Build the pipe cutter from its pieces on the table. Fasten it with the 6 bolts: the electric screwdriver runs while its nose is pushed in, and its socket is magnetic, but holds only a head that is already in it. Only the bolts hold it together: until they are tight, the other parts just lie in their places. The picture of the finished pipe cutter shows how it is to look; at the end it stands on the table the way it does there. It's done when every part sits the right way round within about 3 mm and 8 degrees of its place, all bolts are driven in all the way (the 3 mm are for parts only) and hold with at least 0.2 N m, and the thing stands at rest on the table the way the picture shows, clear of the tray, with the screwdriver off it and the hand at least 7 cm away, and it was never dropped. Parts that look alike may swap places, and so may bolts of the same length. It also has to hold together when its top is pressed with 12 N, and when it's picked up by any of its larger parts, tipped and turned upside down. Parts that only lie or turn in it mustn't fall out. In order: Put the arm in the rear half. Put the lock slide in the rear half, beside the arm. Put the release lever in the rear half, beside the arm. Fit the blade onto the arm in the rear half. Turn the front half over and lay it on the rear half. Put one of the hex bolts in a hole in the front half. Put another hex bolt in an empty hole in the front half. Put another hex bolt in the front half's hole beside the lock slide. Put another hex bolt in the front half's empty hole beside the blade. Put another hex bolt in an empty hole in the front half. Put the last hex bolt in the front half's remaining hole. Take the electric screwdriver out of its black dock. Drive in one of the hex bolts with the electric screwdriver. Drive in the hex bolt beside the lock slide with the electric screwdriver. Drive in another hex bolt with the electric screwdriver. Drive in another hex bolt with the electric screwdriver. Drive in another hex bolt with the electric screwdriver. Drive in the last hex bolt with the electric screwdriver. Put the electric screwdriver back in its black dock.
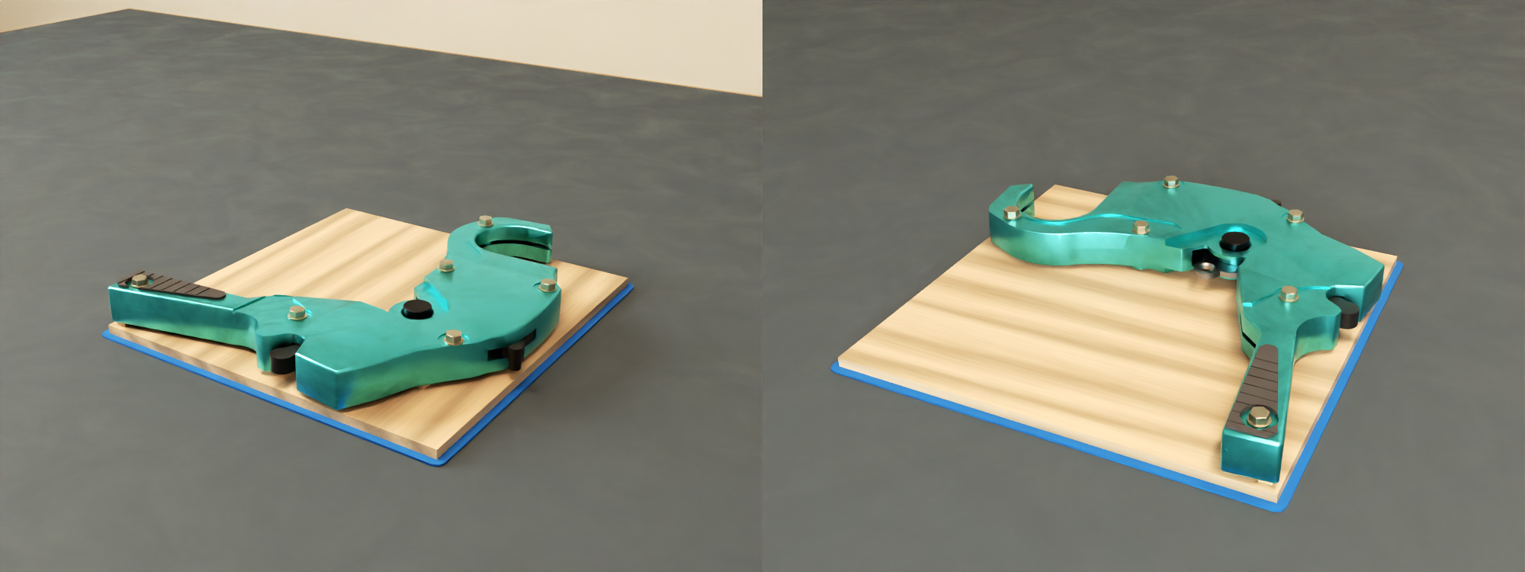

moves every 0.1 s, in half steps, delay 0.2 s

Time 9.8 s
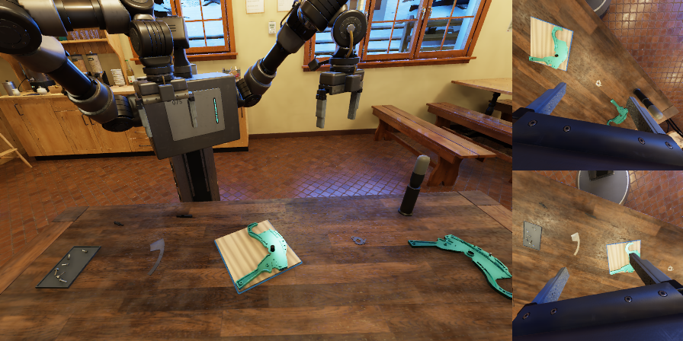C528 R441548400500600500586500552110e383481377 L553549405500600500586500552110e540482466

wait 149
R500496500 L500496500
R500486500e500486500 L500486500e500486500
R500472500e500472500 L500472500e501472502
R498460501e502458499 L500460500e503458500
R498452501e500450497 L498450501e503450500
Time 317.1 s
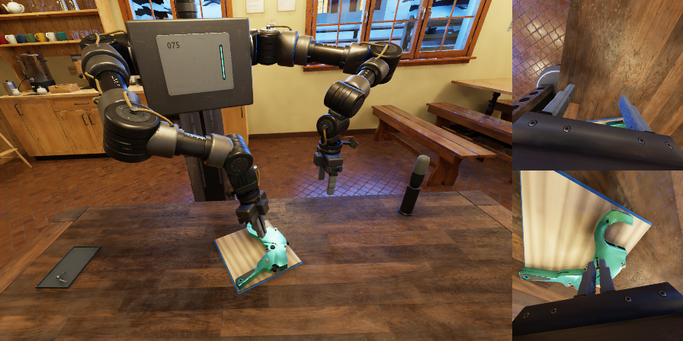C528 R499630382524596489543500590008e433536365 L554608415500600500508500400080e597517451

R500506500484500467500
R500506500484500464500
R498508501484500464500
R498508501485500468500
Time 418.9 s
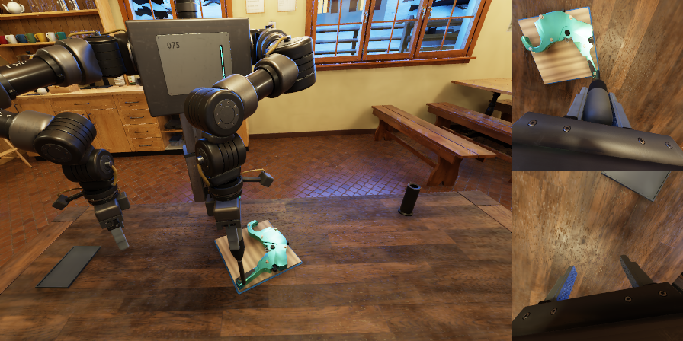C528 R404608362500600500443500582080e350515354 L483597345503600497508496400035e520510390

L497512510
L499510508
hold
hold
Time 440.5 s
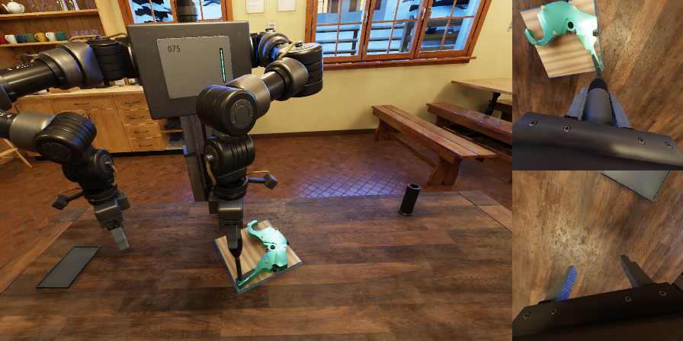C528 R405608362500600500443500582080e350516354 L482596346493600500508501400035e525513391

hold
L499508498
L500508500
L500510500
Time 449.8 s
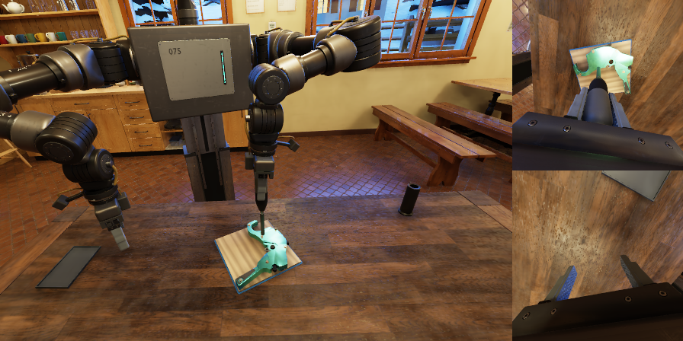C528 R405608362500600500443500582080e350516354 L498592383491600498508499400035e558502403

L500508500
L500510500
hold
hold
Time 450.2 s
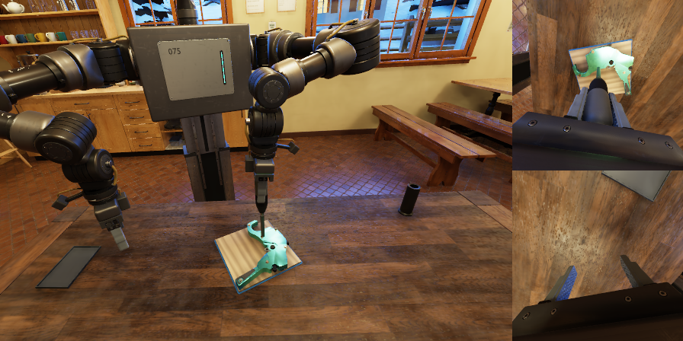C528 R405608362500600500443500582080e350516354 L498594383491600498508499400035e558503402

L501506502
L502508503
hold
L506508501
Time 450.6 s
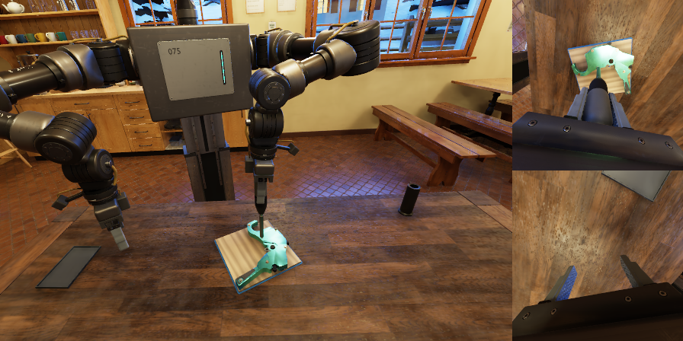C528 R404608362500600500443500582080e350516354 L498594383490599498508499400035e559504403

hold
L503508500
L502506499
L503508500
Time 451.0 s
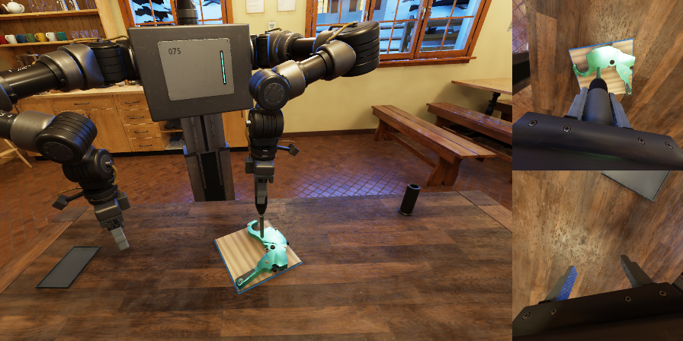C528 R404608362500600500443500582080e350516354 L498595383490599499508500400035e559504403

hold
hold
L502506499
hold
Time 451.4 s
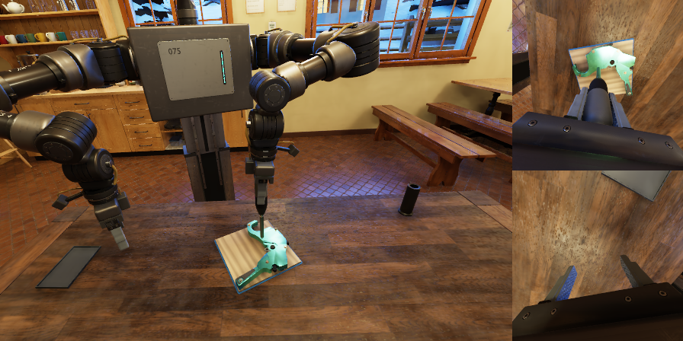C528 R404608362500600500443500582080e350516354 L498595383490599498508499400035e559505403

hold
hold
hold
L503506500e510588513
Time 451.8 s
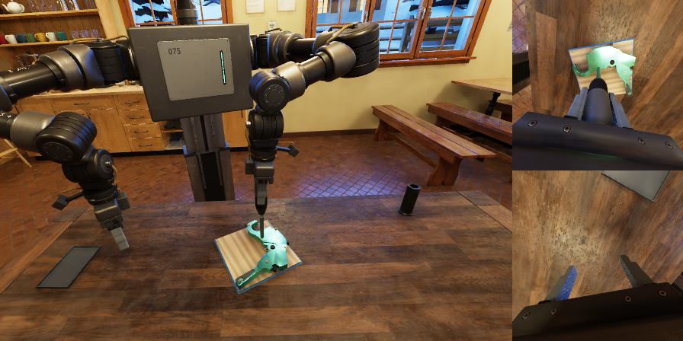C528 R404608362500600500443500582080e350516354 L498595383490600499508500400035e558505403

hold
L504510499
hold
hold
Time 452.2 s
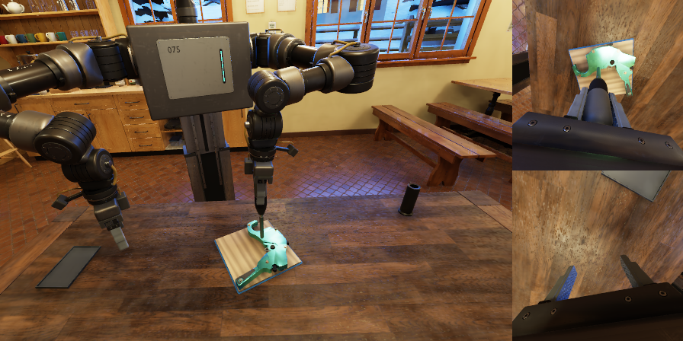C528 R405608362500600500443500582080e350516354 L498595383490600499508499400035e560515404

hold
L503508500
hold
L503508500
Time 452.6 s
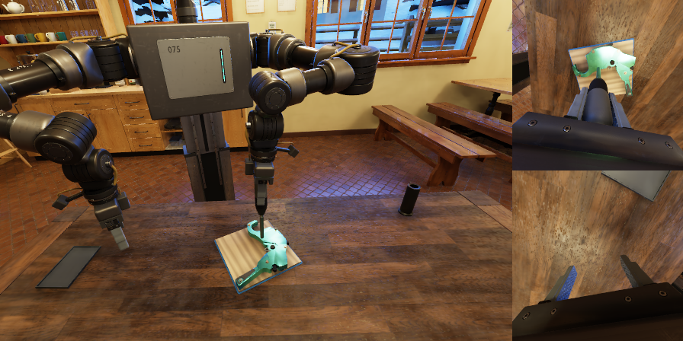C528 R404608362500600500443500582080e350516354 L498596383490600499508500400035e560516404

L503508500
hold
L502508499
hold
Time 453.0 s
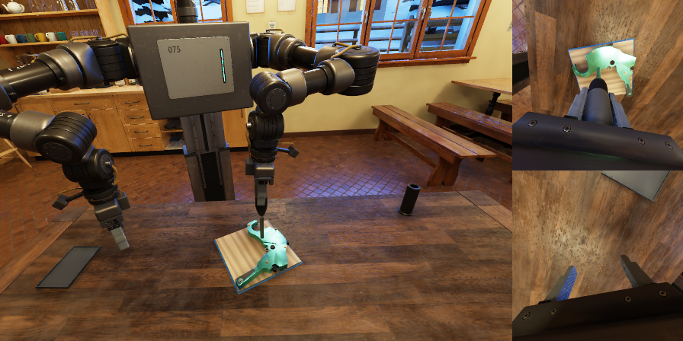C528 R404608362500600500443500582080e350516354 L498596383490599498508499400035e560516404

L503508500
L503508500
hold
L503508500
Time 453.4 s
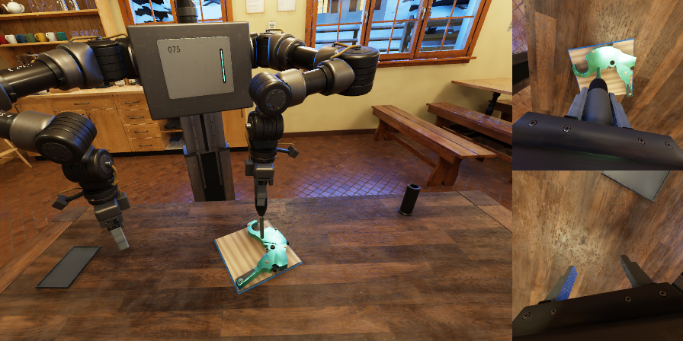C528 R404608362500600500443500582080e350516354 L498596383490600499508499400035e560516404

hold
L503510500
hold
hold
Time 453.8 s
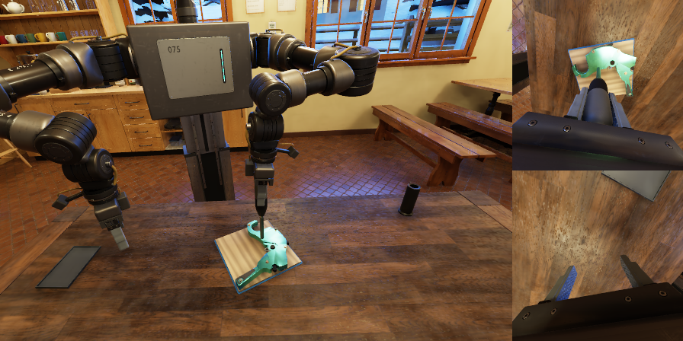C528 R404608362500600500443500582080e350516354 L498597383490599498508499400035e560516404

hold
hold
L503508500
hold
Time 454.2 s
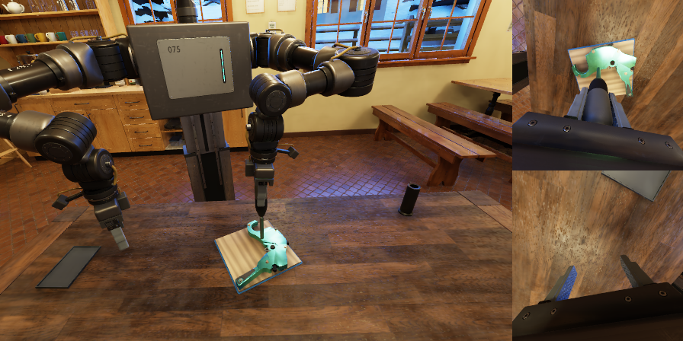C528 R404608362500600500443500582080e350516354 L498597383490600498509499400035e560516404

hold
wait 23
L504502499e499492498
L504492499e499478496
L503482500e497462492
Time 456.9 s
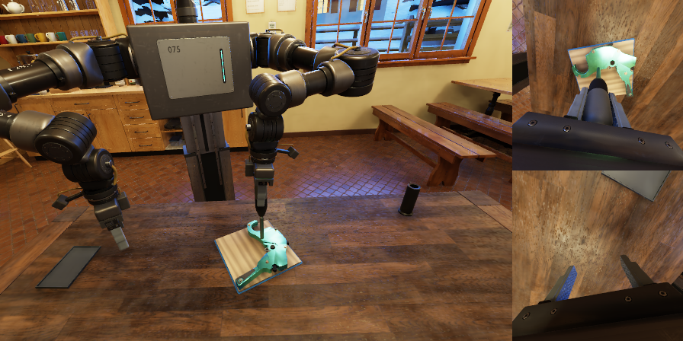C528 R404608362500600500443500582080e350516354 L498597383490599498508499400035e560516404

L500474503499500496500e490450490
L490462513501500494500e478438485
L472464529e468438482
Re497508500 L453482547500500497500e453442476
